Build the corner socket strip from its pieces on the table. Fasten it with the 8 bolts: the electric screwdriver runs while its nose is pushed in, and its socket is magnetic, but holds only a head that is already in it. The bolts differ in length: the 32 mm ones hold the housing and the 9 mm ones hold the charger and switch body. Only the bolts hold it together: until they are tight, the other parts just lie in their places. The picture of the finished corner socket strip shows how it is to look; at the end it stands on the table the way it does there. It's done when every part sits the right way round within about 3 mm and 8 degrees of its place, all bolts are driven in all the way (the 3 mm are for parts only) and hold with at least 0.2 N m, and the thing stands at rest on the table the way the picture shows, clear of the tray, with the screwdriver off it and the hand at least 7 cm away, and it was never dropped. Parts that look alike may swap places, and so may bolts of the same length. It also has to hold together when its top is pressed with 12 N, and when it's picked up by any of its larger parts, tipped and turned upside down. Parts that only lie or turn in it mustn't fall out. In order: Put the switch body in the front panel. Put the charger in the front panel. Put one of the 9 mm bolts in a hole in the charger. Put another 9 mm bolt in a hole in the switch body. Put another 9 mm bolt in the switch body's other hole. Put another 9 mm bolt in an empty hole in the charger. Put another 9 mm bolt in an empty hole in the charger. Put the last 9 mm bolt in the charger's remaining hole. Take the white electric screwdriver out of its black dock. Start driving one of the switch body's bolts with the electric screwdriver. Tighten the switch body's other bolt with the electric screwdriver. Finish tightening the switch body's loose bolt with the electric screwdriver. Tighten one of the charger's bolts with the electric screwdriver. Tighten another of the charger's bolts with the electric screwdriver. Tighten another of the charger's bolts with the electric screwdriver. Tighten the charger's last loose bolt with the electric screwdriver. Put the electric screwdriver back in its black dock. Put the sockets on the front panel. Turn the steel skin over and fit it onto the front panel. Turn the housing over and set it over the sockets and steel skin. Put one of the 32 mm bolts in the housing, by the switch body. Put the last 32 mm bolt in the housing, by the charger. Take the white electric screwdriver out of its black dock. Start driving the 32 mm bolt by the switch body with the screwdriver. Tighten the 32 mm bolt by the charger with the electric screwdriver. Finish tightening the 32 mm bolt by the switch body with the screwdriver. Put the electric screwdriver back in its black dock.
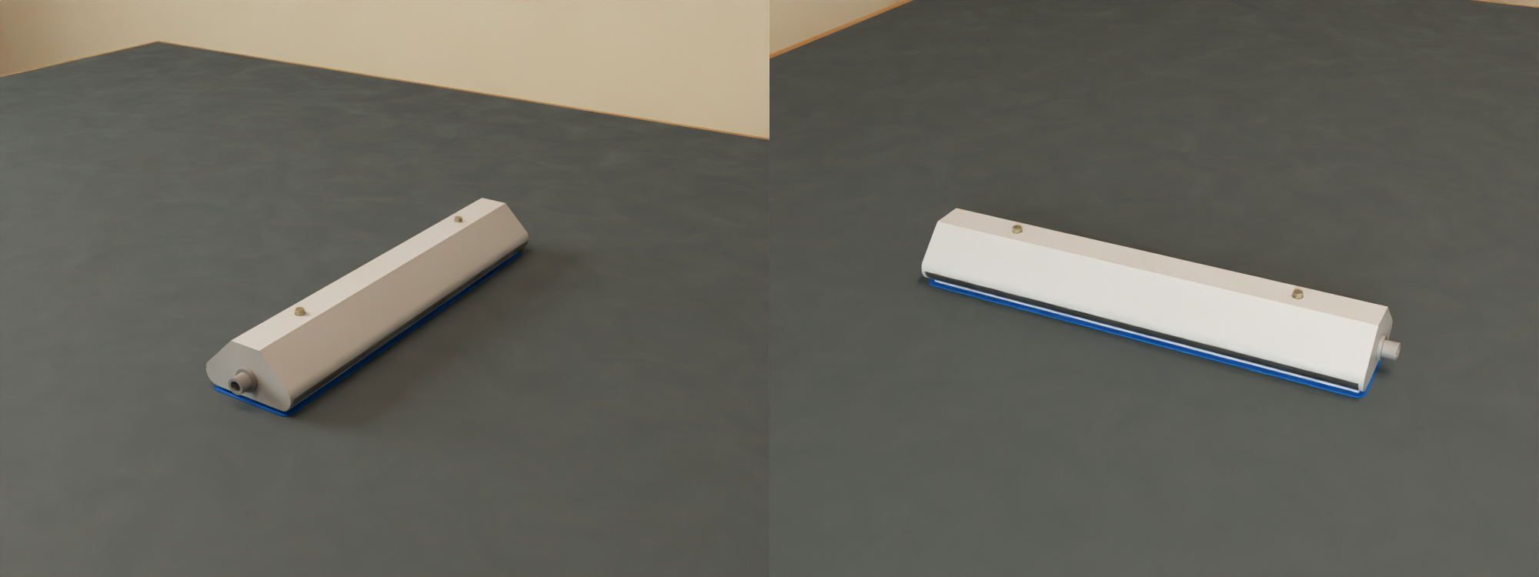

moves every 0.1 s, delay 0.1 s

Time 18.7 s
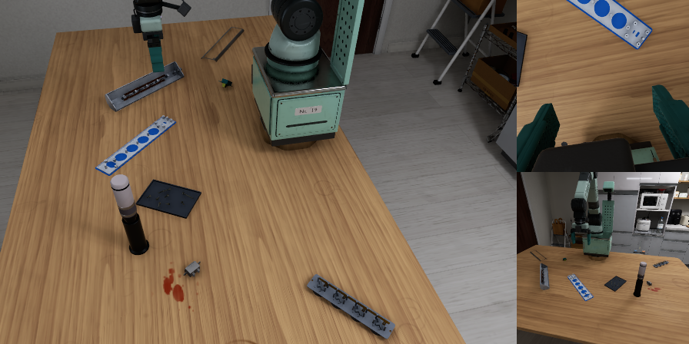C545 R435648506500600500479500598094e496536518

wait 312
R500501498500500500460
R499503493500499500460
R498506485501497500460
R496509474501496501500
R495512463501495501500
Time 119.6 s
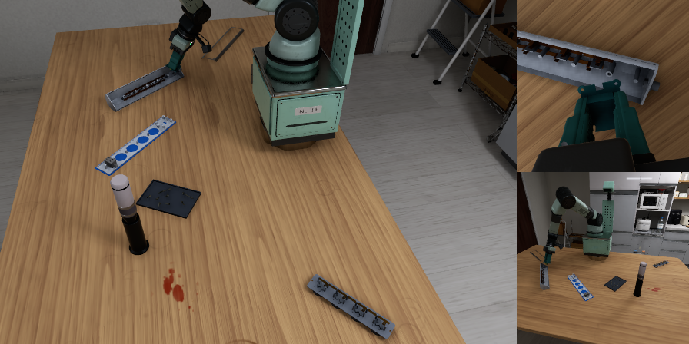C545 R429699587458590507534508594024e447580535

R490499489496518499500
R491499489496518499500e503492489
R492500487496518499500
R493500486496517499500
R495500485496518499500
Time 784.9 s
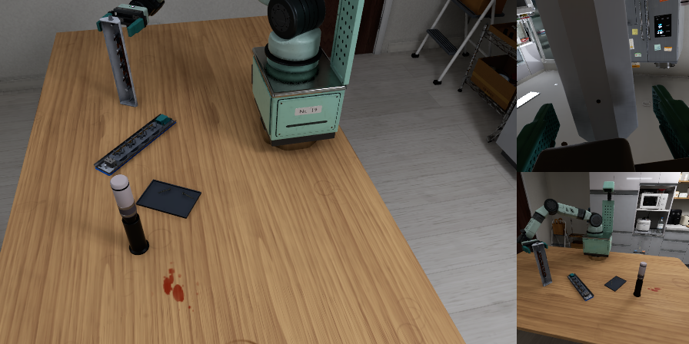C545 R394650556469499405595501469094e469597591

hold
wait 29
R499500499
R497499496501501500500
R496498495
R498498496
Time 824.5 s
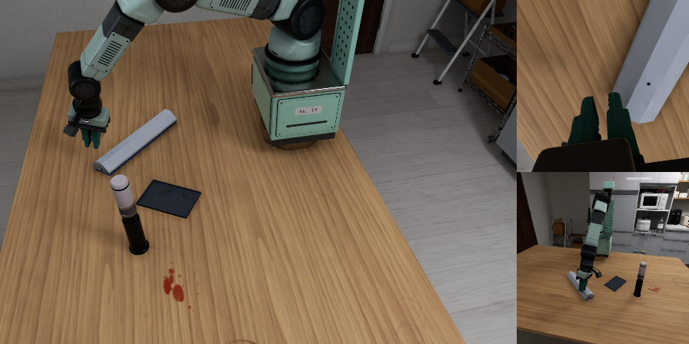C545 R386699479479597513598521500013e457586480

R491496500506483505500
R491496499506483505500
R492497498506483504500
R493497498506483504500
R494497497506483504500
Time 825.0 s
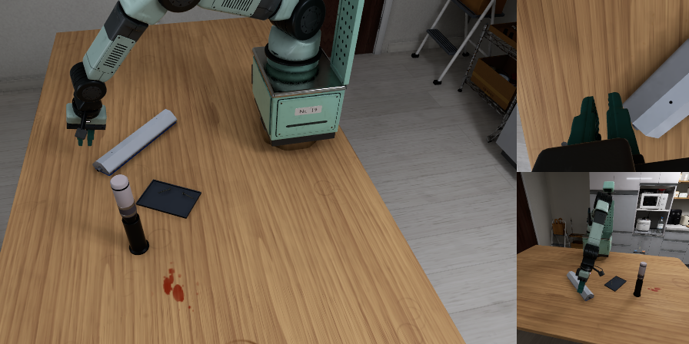C545 R381697479466593515590527533013e458585478

R495497496505483504500
R495497495505483504500
R494498494506483504500
R494499492506483504500
R495499492506482503500
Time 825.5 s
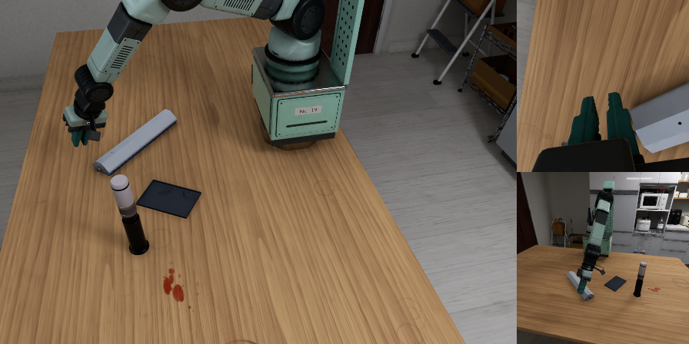C545 R378695476455589512573528562013e460584476

R496499491506482503500
R496498490505483503500
R498499490505483503500
R499499490505483503500
R499499488505482503500
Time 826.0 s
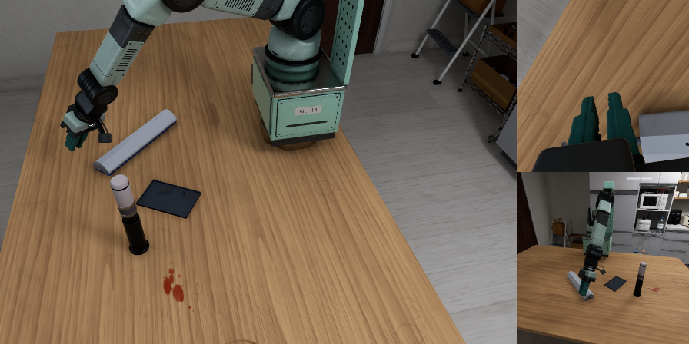C545 R375695471448585505547524585013e460584475

R499499488505482503500
R500499488506482503500
R501500488506482503500
R502500488505483502500
R503500488504483502500
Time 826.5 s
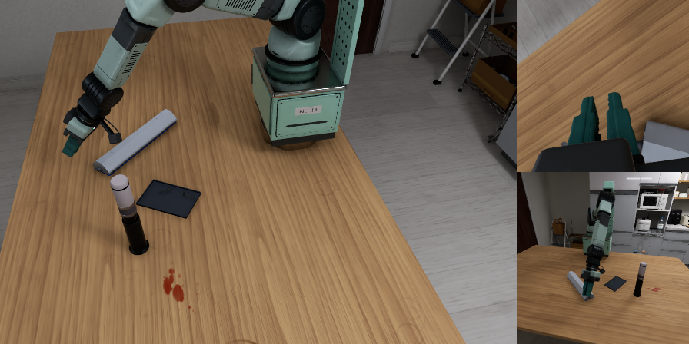C545 R375694465443582496515516598013e461584475

R504499488504482502500
R506500488505482502500
R507500488505483503500
R507500486505482502500
R508500486505482502500
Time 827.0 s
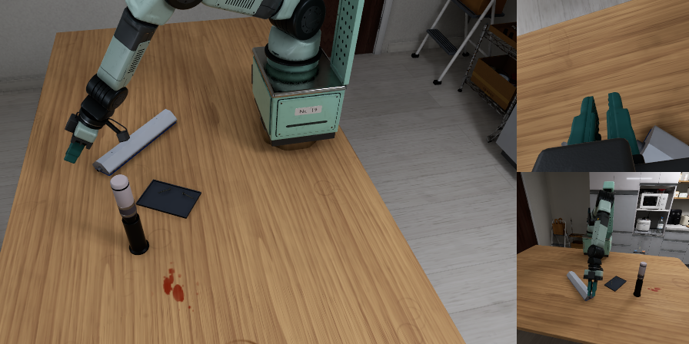C545 R378694458443580484482507598013e461583476

R509499487504483502500e502498500
R511501487504482501500
R510501488504482501500
R511501487504482502500
R513501488504482502500
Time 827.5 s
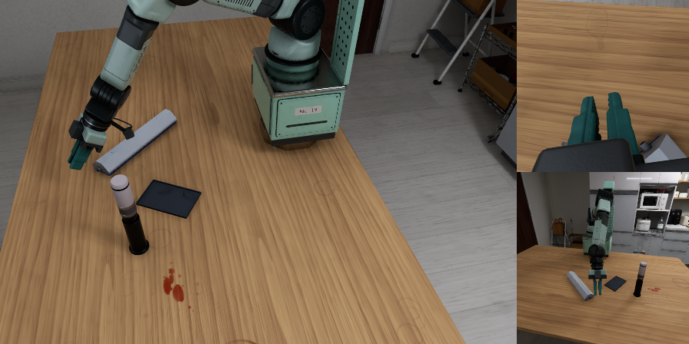C545 R383694451448581472450498587013e461581477

R514501488504482501500
R514501489504482501500
R514501489503482501500e499498504
R516501489503481501500
R518501491503482500500
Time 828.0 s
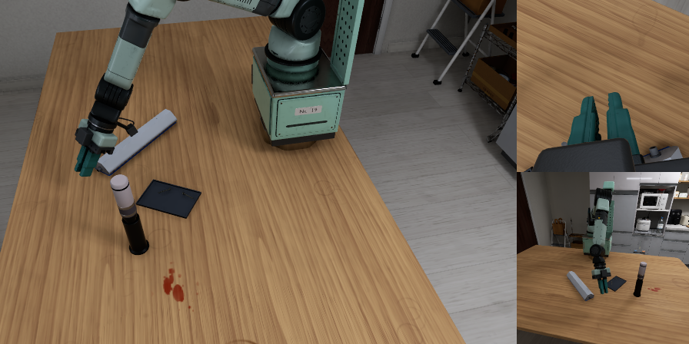C545 R390695445457582462425490565013e460580479

R518502492503482500500
R519502492503482500500
R520502493503482500500
R521502493503481500500
R520502494502482500500
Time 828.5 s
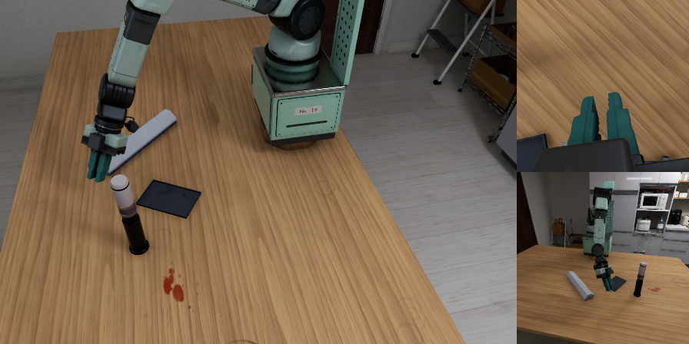C545 R400696440471584454407487535013e460578482

R520502495502482500500
R522503496502481499500
R523503497502482499500
R523503497502482499500
R523503498502481499500
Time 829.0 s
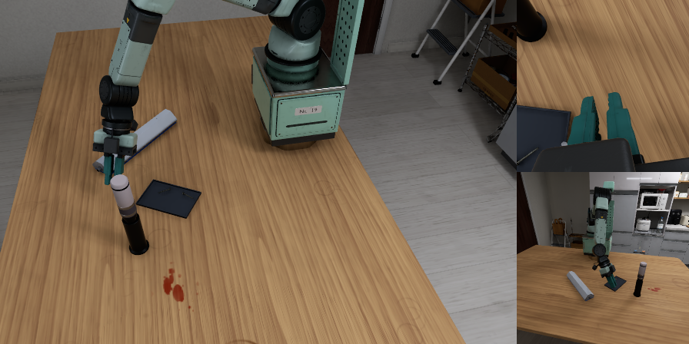C545 R412697438488586450401487501013e460578481

R522503499501482498500
R524503501501482498500
R524504503501482498500
R524504504501481498500
R525505506501481497500
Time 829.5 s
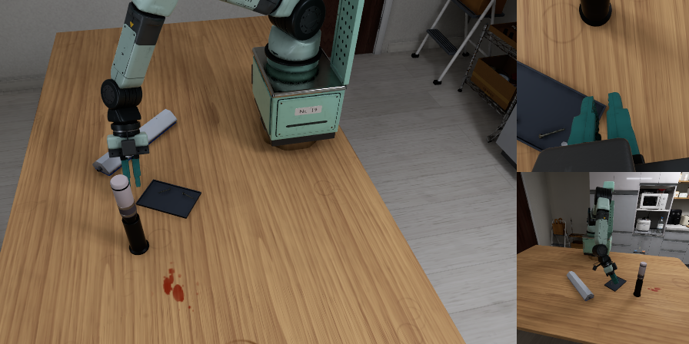C545 R424699437507587452406489468013e461578479

R525504507500482496500
R526504508500482496500
R527504508500482496500
R527505509500481496500
R527506510501481496500
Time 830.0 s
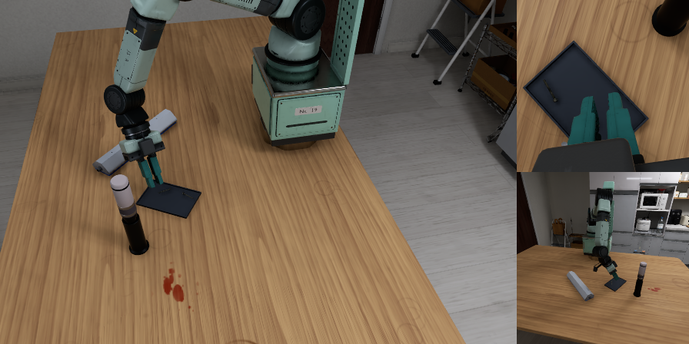C545 R438701441528586458422495438013e461580478

R525505509501482497500
R524503508500484497500
R521502506500486497500
R515502504500490498500
R510501503500493498500
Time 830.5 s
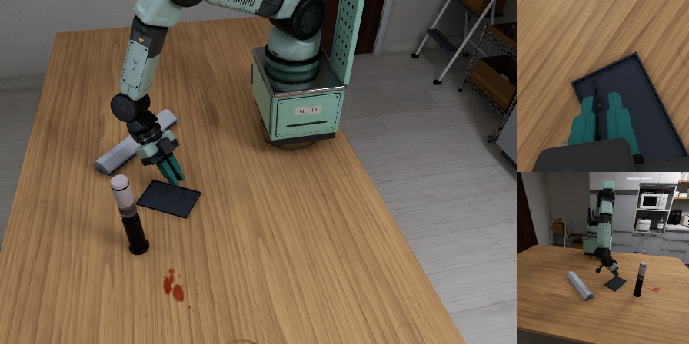C545 R451703445544584470445499416013e462582475

R505501501
hold
R500500500
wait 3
R500500500500499500500
hold
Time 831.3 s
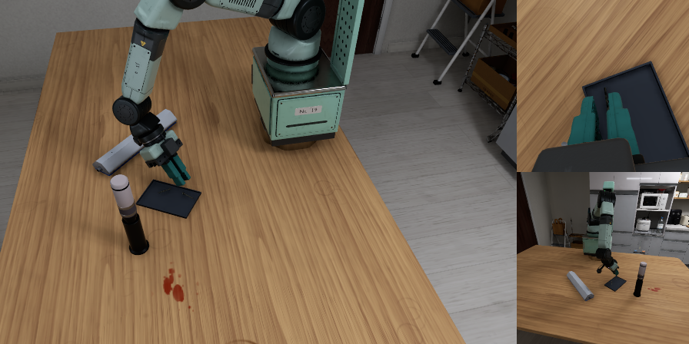C545 R454703446548584473450500413013e462582474

hold
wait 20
R500502500500500499500
R500504500499501497500
R501507500497501495500
R501510499495500493500
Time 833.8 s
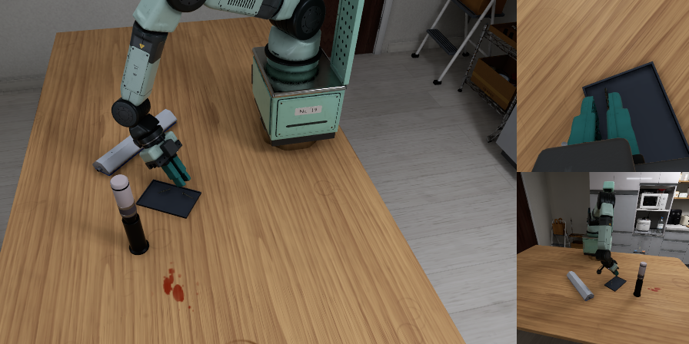C545 R454705446550582472450500413013e461584474

R501512499495500491500
R500512499495501491500
R499512499496501493500
R500512499497500496500
R501509499499500498500
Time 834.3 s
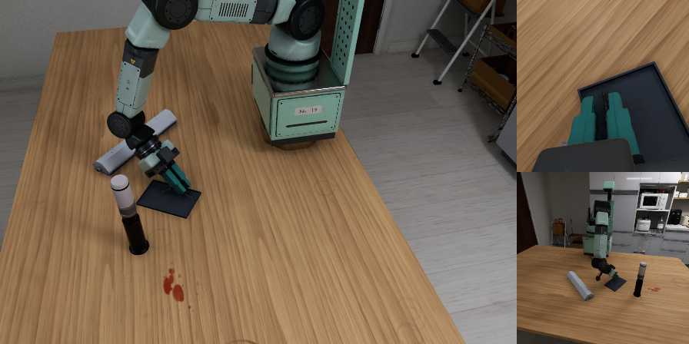C545 R454711445561571465450500414013e454595478

R500505500
hold
hold
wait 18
R500502500
R500503500
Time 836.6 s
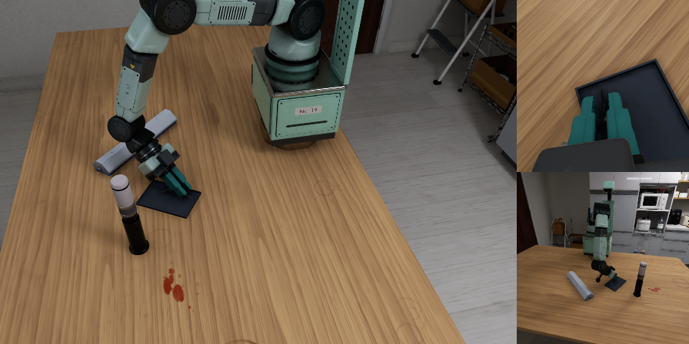C545 R454713445561571465450500414013e453598478

R500503500
hold
hold
R500500500500500500487
hold
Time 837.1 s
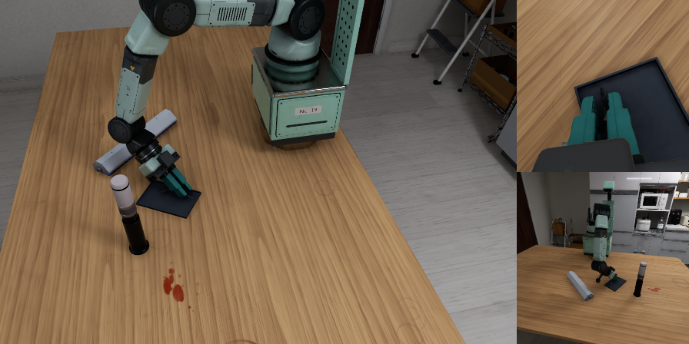C545 R454714445561571465450500414013e452599478

hold
hold
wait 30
R500498500
R499491500
R497485499500500502500
